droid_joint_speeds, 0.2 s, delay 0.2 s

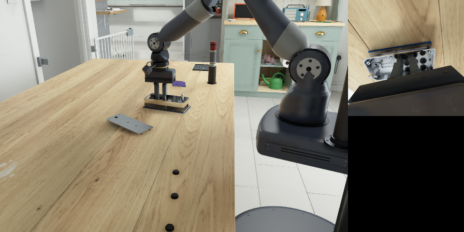R joints -2 50 75 0 55 79, 579 20 38, 0 -1 -100, 97 24 -1, 17. Torso joints 430. Base. Camera -5 991 429, 44 -81 -38, -88 -47 0

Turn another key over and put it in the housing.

[0.00, 0.00, 0.00, 0.00, 0.01, 0.00, 0.81, 0.000, 0.000, 0.000, 0.00]
